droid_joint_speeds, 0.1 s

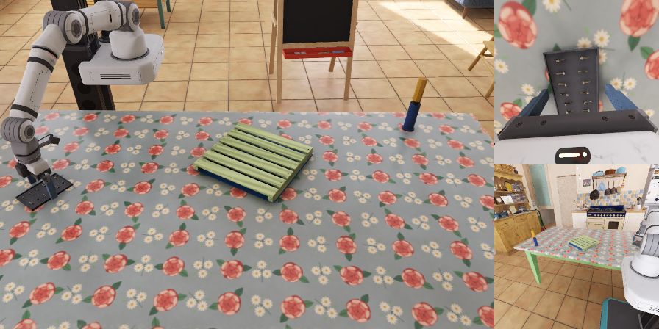R joints 102 71 54 0 55 25, -87 -702 783, -1 0 -100, 81 -58 0, 110. Torso joints 518. Base. Camera 588 -1650 1672, -1 77 -64, 100 1 0

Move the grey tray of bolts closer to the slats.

[0.00, -0.02, 0.06, 0.00, -0.04, 0.00, 0.00, 0.000, 0.000, 0.000, 0.00]
